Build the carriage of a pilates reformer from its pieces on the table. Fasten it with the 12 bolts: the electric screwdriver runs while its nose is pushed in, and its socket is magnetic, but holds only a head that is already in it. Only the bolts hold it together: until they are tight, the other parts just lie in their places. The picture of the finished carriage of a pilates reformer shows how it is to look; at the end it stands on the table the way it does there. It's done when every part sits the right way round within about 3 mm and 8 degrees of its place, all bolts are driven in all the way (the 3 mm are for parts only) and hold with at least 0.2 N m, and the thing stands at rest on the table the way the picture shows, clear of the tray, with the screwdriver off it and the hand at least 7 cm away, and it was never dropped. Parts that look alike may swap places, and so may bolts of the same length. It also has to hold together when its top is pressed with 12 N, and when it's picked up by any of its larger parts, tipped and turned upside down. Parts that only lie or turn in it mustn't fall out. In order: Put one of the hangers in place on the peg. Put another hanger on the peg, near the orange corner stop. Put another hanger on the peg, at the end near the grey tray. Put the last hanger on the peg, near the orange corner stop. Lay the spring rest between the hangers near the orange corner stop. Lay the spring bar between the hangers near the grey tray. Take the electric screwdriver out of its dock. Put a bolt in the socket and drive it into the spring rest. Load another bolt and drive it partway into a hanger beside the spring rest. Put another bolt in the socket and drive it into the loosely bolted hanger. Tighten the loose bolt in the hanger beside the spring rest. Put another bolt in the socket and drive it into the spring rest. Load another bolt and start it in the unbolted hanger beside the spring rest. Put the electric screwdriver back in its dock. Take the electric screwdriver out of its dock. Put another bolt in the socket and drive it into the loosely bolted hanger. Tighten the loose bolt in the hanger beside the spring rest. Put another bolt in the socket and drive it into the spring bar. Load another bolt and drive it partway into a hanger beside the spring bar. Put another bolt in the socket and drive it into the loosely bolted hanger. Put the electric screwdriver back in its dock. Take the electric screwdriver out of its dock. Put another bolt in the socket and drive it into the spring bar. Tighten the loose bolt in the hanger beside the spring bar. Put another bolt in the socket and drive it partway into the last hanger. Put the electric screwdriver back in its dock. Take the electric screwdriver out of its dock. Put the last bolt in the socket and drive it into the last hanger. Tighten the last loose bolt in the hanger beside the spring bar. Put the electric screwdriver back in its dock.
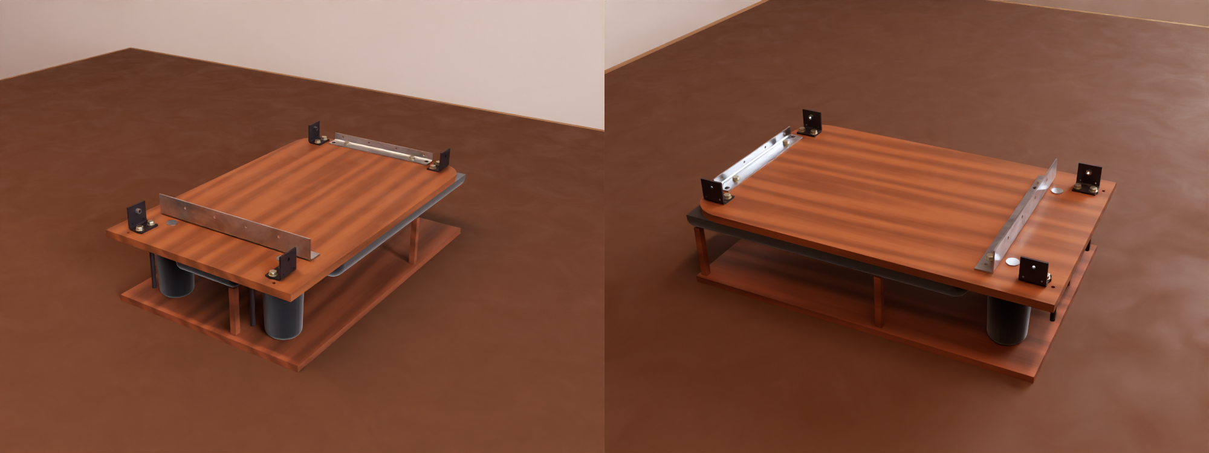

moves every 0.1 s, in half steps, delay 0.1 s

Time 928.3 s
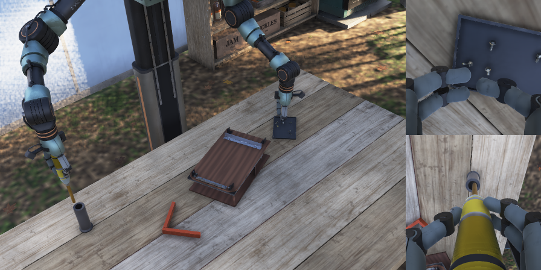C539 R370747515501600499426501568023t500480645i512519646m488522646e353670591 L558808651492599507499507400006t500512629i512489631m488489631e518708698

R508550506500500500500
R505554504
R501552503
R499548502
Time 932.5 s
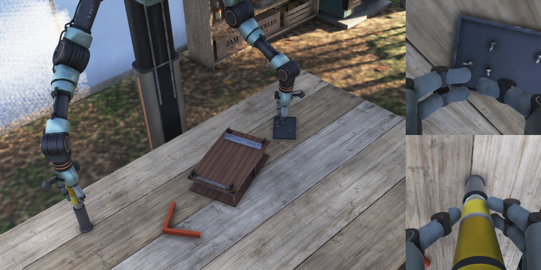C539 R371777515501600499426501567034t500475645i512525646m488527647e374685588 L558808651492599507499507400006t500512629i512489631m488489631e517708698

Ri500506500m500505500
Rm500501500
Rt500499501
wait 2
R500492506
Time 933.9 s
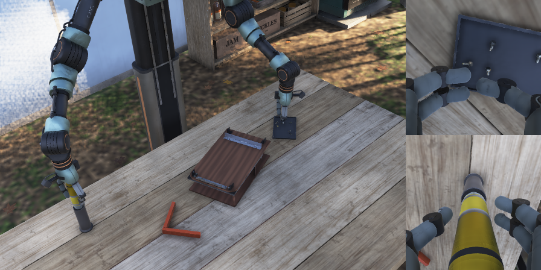C539 R371776516500600499426501567050t500466646i512533646m488533647e372685589 L558808651492599507499507400006t500512629i512489631m488489631e517708698

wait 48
R500500504
R500504506
R500506504
R500504504t500505500i500496500m500496500
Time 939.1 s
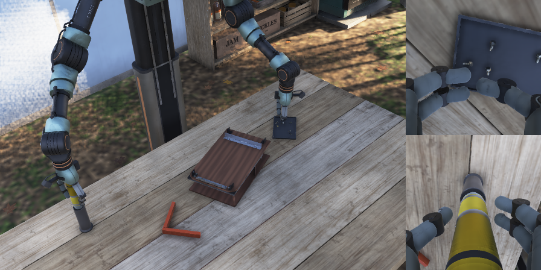C539 R371777516500600499426501567050t500466646i512533646m488533647e373685589 L558808651492599507499507400006t500512629i512489631m488489631e517708698

Ri500495500m500495500
R500500504t500506500i500495500m500495500
Rt500506500i500495500m500495500
Rt500506500i500495500m500495500
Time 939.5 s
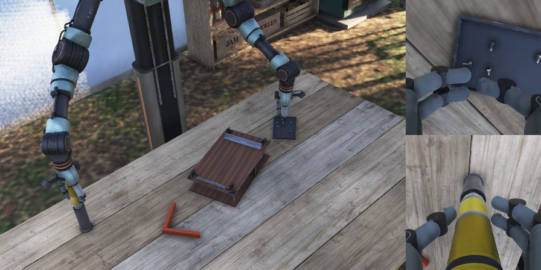C539 R371778516500600499426501567038t500473646i512528646m488528647e373685589 L558808651492599507499506400006t500512629i512489631m488489631e517708698

Rt500506500i500495500m500495500
Rt500501500i500495500m500495500
Ri500495500m500495500
Rt500500499i500495500m500495500
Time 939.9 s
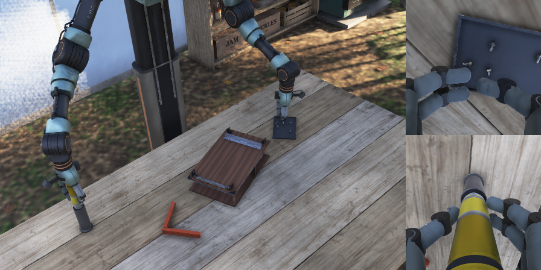C539 R371778516500600499426501567029t500475646i512522647m488522647e373685589 L558808651492599507499507400006t500512629i512489631m488489631e517708698

Ri500501500m500495500
Ri500501500m500498500
Rt500512497i500492498m500493498
Rt500522492i500483494m500485494
Rt500529487i500478491m500479491
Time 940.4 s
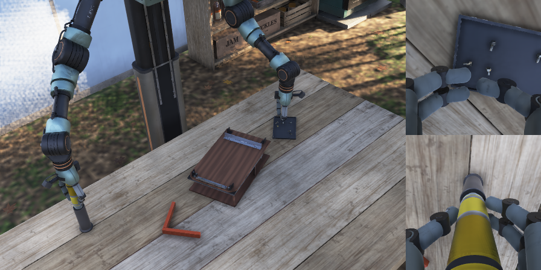C539 R371778516500600499426501567026t500477645i512520647m488519647e373685589 L558808651492599507499507400006t500512629i512489631m488489631e517708698

hold
Ri500479492
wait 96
L507502499497508497500
L516508492493518495500
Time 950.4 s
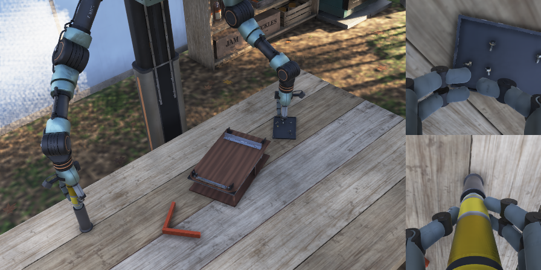C539 R371778516500600499426501567024t500478645i512520646m488518646e373685589 L558808651493600506496506400006t500512629i512489631m488489631e518708698

L524512488492526492500
L527514487491530490500
L522516489492524492500
L516516493495516496500
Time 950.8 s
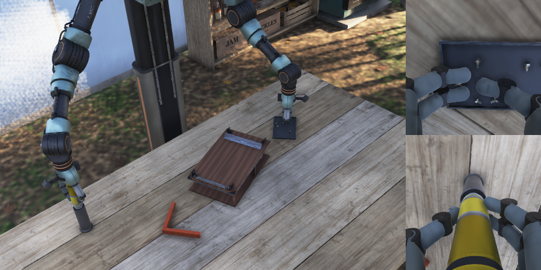C539 R371778516500600499426501567024t500478645i512520646m488518646e373685589 L563812648500600501477501403006t500512629i512489631m488489631e521706695

L508516497497508497500
L502514501t500498500i500502500m500502500
L499508502t500495500i500505500m500505500
hold
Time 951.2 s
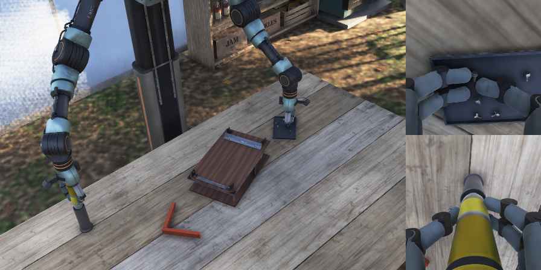C539 R371778516500600499426501567024t500478645i512519646m488518646e373685589 L565814647501600500474500404003t500511629i512490630m488490630e523705692

Lt500496500i500505500m500504500
Lt500501500i500501500m500501500
Lt500498499i500502499m500502499
Lt500496498i500503499m500503499
